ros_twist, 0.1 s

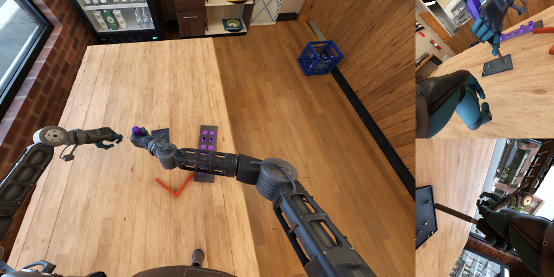R 484 326 152, 89 34 -29, -36 93 1, 0, tips 65 95 79, 21 29 72, 5 27 64, -12 30 65. L 421 479 72, 0 0 -100, -71 71 0, 3, tips 18 -34 107, 18 -60 108, 6 -43 74, -10 -40 66. Base. Head 7 66. Camera 219 7 707, 41 5 -91, 12 -99 0

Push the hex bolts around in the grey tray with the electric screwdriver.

right_twist: {linear: {x: 0.089, y: 0.047, z: -0.004}, angular: {x: -0.01, y: 0.02, z: 0.58}}
right_gripper: {position: 0.000}
right_thumb: {thumb_x: 0.000, thumb_y: 0.000, thumb_z: 0.000}
right_index: {index_x: 0.000, index_y: 0.000, index_z: 0.000}
right_middle: {middle_x: 0.000, middle_y: 0.000, middle_z: 0.000}
right_ring: {ring_x: 0.000, ring_y: 0.000, ring_z: 0.000}
left_twist: {linear: {x: 0.000, y: 0.000, z: 0.000}, angular: {x: 0.00, y: 0.00, z: 0.00}}
left_gripper: {position: 0.003}
left_thumb: {thumb_x: 0.000, thumb_y: 0.000, thumb_z: 0.000}
left_index: {index_x: 0.000, index_y: 0.000, index_z: 0.000}
left_middle: {middle_x: 0.000, middle_y: 0.000, middle_z: 0.000}
left_ring: {ring_x: 0.000, ring_y: 0.000, ring_z: 0.000}
cmd_vel: {linear: {x: 0.000, y: 0.000}, angular: {z: 0.00}}
head: {pan: 0.00, tilt: 0.00}
